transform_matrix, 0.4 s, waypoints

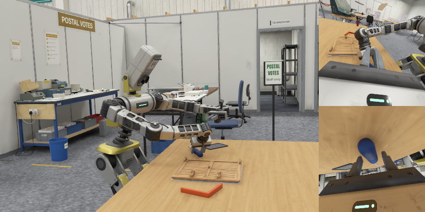R 408 126 26, -50 46 -73, -68 -73 0, 56. L 452 222 205, 0 -100 -9, -100 1 -1, 12. Base. Camera 1326 -1593 529, -56 82 -12, 83 56 -4
right matrix: 0.537 -0.683 -0.495 0.408 -0.501 -0.730 0.465 0.126 -0.679 -0.001 -0.734 0.026; gripper: 0.056
left matrix: -0.008 -1.000 -0.004 0.452 -0.092 0.005 -0.996 0.222 0.996 -0.008 -0.092 0.205; gripper: 0.012
base: 0.000 0.000 0.000

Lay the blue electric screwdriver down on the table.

right matrix: 0.651 -0.605 -0.459 0.427 -0.464 -0.795 0.390 0.048 -0.601 -0.040 -0.798 0.150
left matrix: -0.009 -1.000 -0.004 0.452 -0.092 0.005 -0.996 0.222 0.996 -0.008 -0.092 0.205
